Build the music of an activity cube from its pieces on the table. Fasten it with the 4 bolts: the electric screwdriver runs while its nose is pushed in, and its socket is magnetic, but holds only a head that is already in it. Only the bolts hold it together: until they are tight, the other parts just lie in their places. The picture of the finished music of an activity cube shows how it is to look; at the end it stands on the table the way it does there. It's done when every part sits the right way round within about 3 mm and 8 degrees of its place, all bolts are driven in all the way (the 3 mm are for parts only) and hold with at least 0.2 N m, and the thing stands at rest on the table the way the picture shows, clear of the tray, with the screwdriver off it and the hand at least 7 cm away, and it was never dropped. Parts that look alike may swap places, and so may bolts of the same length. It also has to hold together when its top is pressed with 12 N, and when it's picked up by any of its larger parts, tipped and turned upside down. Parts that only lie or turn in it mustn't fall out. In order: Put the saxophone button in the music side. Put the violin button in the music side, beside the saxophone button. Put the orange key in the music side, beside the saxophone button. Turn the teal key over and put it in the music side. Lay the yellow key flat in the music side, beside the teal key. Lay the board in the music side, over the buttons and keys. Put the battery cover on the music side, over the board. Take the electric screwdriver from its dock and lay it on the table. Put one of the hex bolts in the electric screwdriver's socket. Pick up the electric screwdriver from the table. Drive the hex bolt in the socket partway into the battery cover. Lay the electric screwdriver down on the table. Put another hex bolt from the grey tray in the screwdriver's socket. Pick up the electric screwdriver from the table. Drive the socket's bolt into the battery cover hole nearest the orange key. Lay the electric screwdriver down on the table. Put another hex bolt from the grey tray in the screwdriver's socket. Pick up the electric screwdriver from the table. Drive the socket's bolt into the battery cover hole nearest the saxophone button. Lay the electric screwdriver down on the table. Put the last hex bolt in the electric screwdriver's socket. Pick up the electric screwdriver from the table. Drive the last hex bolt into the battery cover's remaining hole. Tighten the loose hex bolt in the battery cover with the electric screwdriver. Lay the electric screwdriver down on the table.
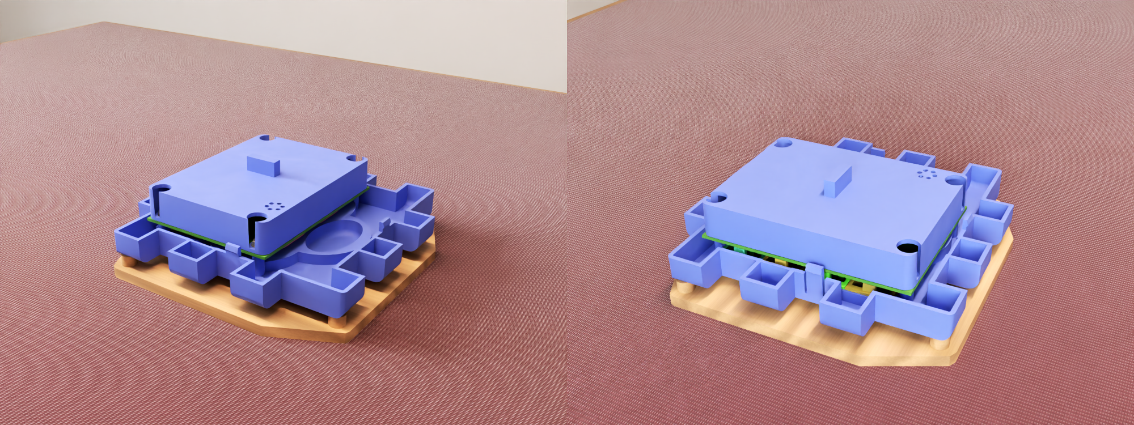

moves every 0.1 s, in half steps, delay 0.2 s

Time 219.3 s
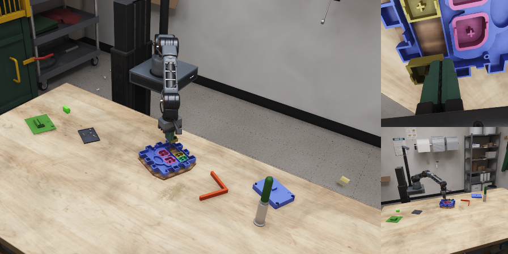C533 R497777648501600500417500444001e489699727

R500510500
R498510499
R500510500
R499512502
R500512500
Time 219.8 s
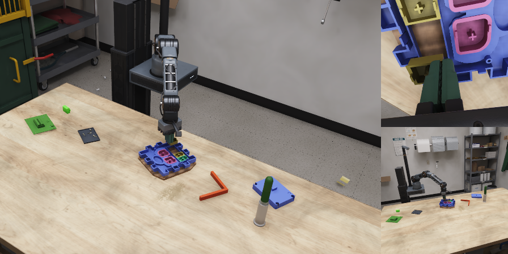C533 R497780648501600500417500444001e489700727

R500510500
R500510500
R499510502
R500510500
R500510500
